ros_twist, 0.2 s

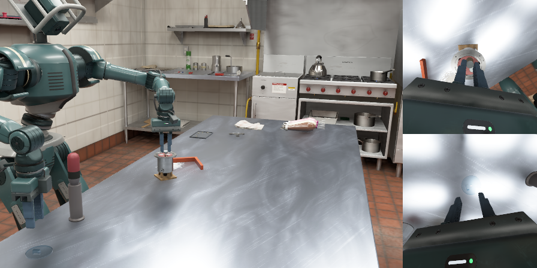R 404 -523 101, -2 3 -100, -28 96 3, 39. L 480 121 123, 0 -1 -100, -84 -53 1, 17. Base. Camera 1097 -1270 553, -31 92 -24, 95 32 1

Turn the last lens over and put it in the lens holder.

right_twist: {linear: {x: 0.003, y: -0.010, z: -0.147}, angular: {x: -0.08, y: -0.06, z: -0.10}}
right_gripper: {position: 0.039}
left_twist: {linear: {x: 0.000, y: 0.000, z: 0.000}, angular: {x: 0.00, y: 0.00, z: 0.00}}
left_gripper: {position: 0.012}
cmd_vel: {linear: {x: 0.000, y: 0.000}, angular: {z: 0.00}}
